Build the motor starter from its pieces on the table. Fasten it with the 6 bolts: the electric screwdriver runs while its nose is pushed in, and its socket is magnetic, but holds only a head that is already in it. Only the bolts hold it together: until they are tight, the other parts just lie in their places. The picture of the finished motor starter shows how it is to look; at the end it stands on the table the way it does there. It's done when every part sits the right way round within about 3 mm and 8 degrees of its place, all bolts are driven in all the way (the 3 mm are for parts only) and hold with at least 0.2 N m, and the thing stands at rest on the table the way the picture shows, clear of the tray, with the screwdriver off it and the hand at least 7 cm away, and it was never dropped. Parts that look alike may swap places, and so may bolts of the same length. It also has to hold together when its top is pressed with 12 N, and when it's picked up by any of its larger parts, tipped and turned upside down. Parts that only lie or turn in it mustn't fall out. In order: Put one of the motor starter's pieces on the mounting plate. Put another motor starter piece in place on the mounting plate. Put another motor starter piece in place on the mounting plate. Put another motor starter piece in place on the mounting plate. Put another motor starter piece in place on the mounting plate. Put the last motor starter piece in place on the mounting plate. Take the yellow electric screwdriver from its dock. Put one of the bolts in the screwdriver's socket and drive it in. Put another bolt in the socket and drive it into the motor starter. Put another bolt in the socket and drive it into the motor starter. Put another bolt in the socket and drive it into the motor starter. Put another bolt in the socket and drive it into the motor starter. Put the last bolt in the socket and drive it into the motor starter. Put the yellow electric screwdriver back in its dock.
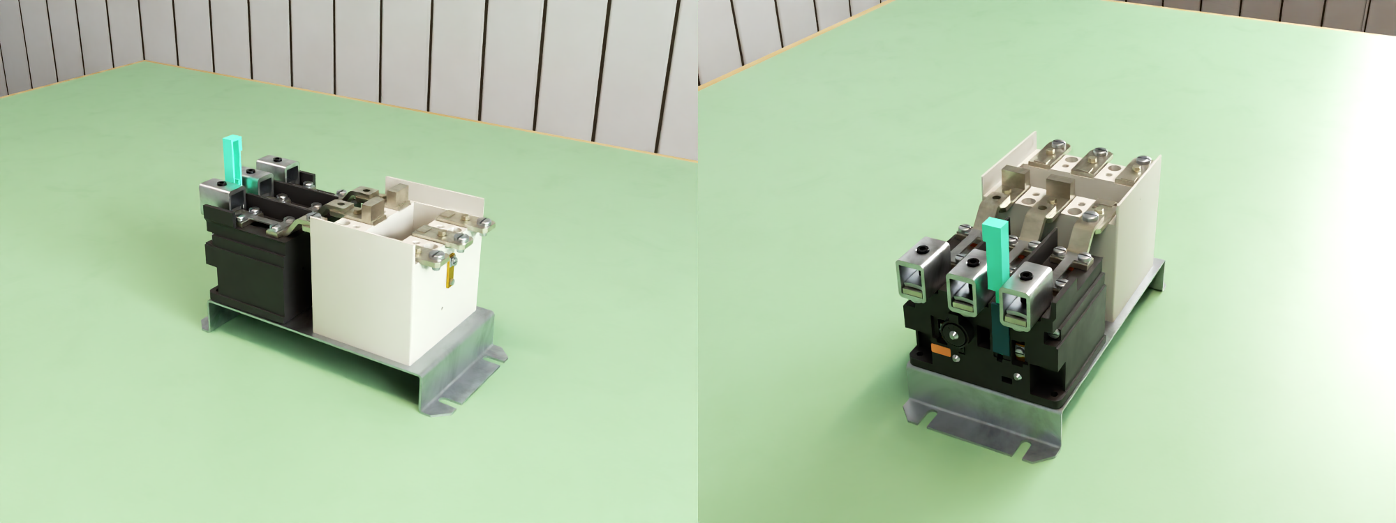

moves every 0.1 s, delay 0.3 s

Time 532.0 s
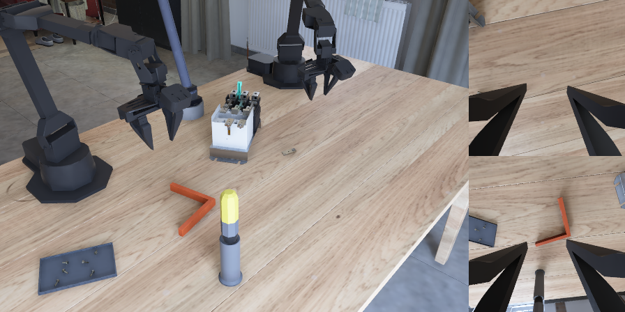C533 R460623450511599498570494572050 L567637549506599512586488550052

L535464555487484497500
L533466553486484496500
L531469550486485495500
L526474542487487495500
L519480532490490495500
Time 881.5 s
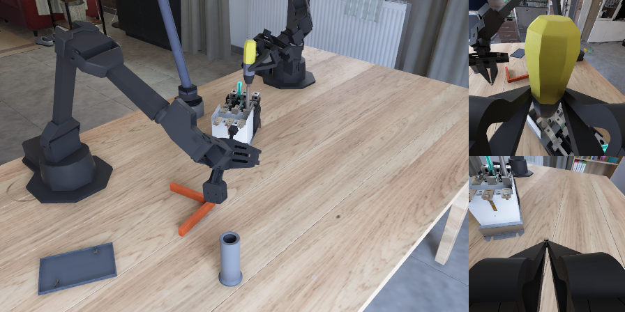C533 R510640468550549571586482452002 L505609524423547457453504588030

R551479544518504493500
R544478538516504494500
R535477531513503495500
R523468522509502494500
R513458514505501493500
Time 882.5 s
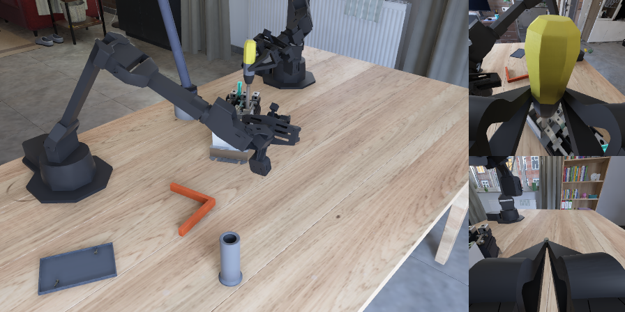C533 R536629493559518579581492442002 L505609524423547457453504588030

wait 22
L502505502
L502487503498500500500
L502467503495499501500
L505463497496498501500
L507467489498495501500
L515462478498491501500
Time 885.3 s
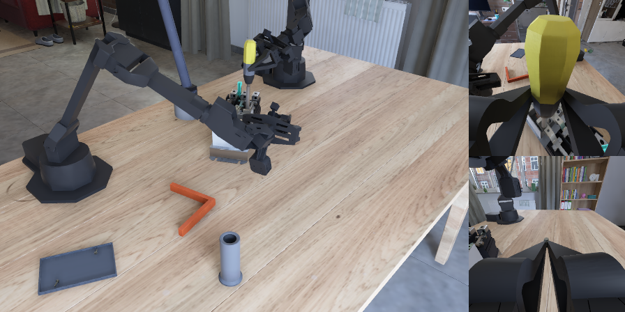C533 R536629493559518579580492441002 L505609524423547457453504588030

L522460468498487500500
L530459458498483499500
L536458452497480499500
L539458451497479499500
L541459453496478499500
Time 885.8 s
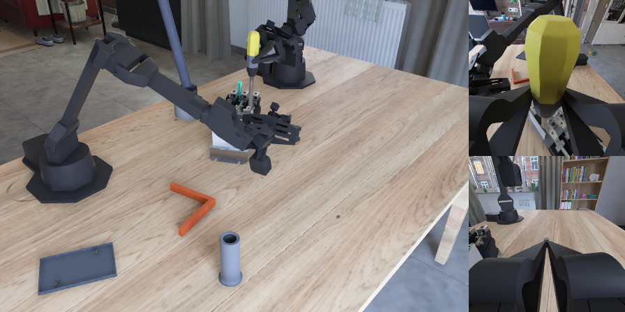C533 R536629493559518579580492441002 L509601518428549451445502583030

L539463457496478499500
L535469462495480499500
L528480471496484499500
L521490481496489500500
L513486493495493500500
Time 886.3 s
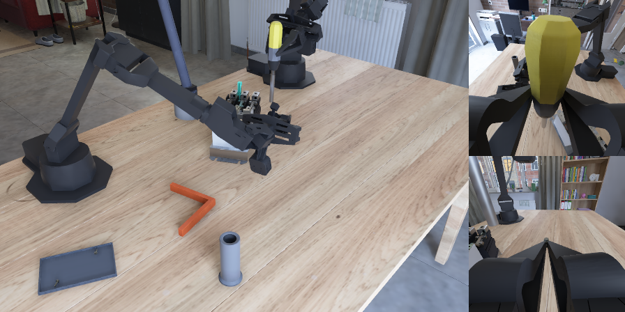C533 R536629493559518579580492441002 L524591500445551433424503565030

L507475502492497500500
L504473506
L502471508493499501500
hold
hold
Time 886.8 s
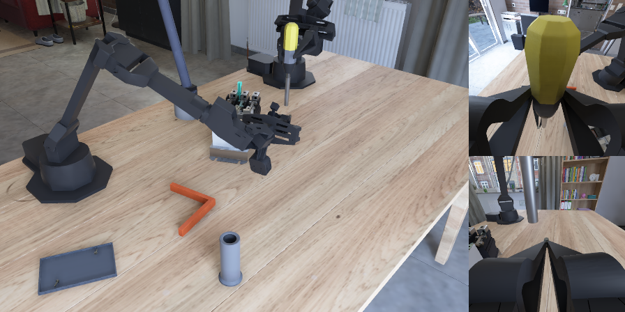C533 R536629493559518579580492441002 L530591494454550427417505555030

hold
hold
hold
hold
hold
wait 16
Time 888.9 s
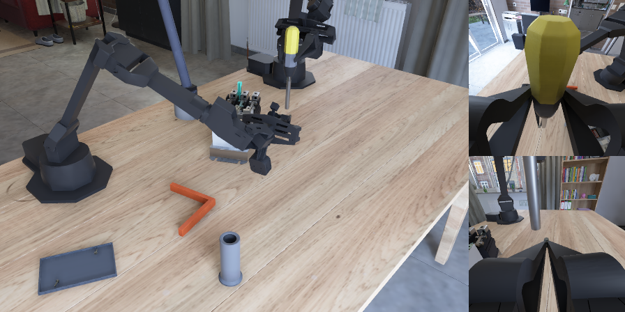C533 R536629493559518579580492441002 L530593494454550427416504555030

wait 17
L503468507
L506473505
L509478504
L509480504
L507481504
L503481504
L500481504
L498481503
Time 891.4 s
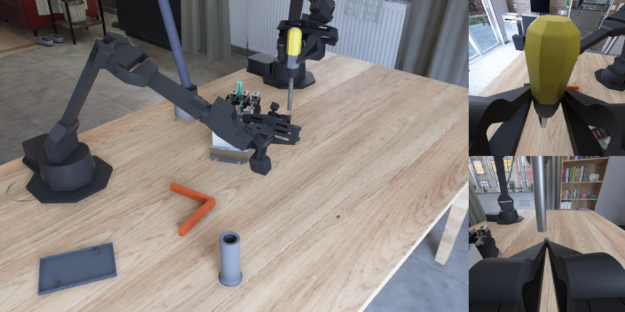C533 R536629493559518579580492441002 L532594494454549426417505555030

hold
hold
L497478504
hold
hold
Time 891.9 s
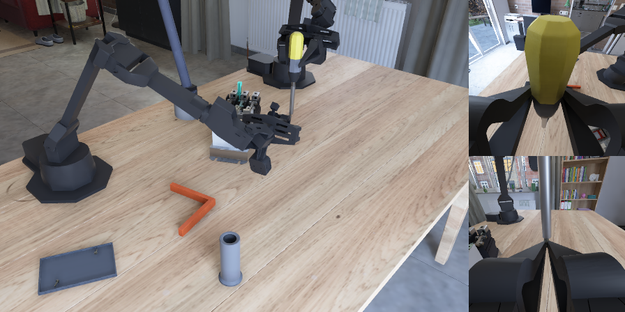C533 R536629493559518579580492441002 L533596493455549425416505554030

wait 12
L497480504
L496482503
L495483503
L495484502
L495484502
L496484502
hold
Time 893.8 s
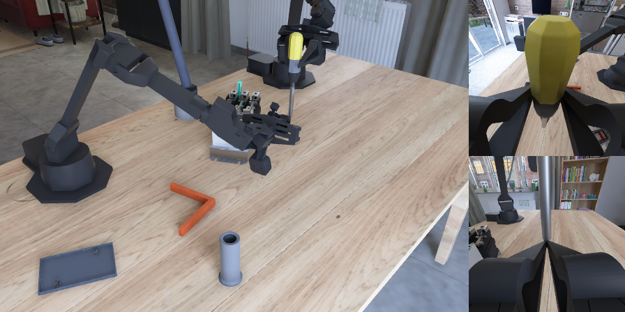C533 R536629493559518579580492441002 L532597493455548425416506554030

hold
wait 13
R501482501500500497514
R501482501500500497507
hold
R501482501499500496500
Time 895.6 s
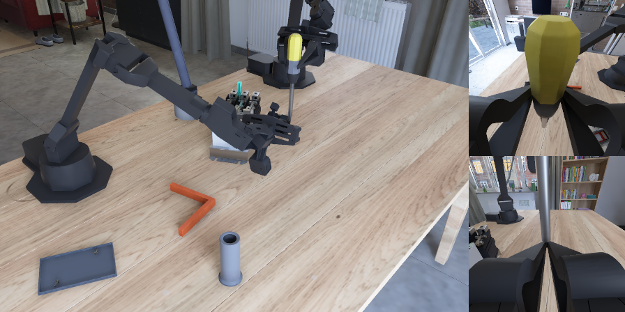C533 R536629492559518578580492441002 L532597493455548425416506554030

R501482501499500496511 L498482502
L498479501
L498475500
L498471500
L498469500
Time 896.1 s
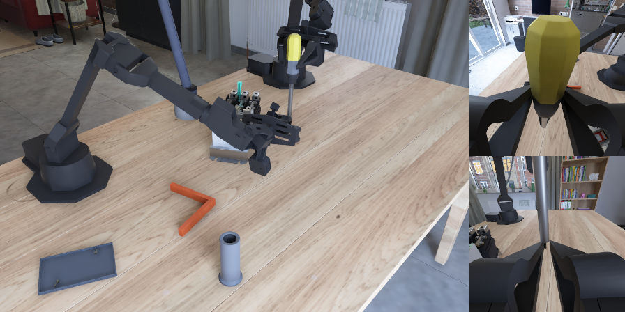C533 R536629492559518578580493441009 L531597493455548425416506554030

L498472501
L499475501
hold
hold
L499483501
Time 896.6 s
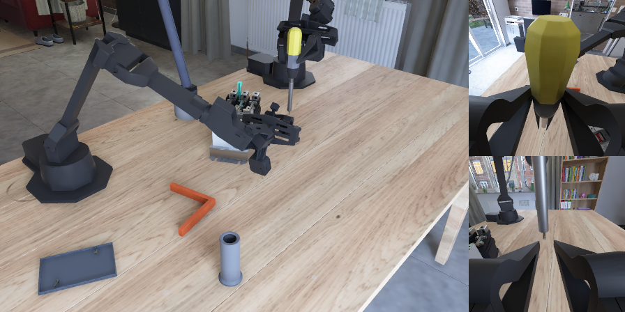C533 R536629492559518578580493441018 L532593493455548425416506554030

hold
hold
hold
hold
hold
hold
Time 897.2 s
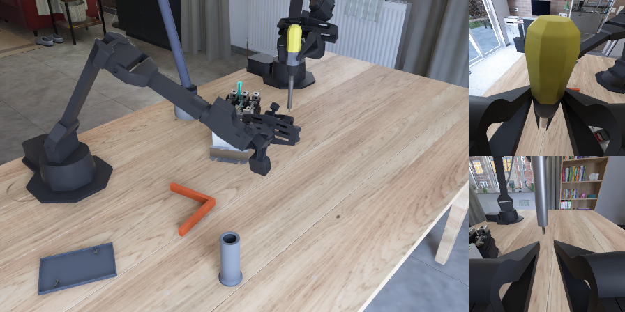C533 R536629492559518578580493441018 L531592493455548425416506554030

hold
hold
hold
hold
hold
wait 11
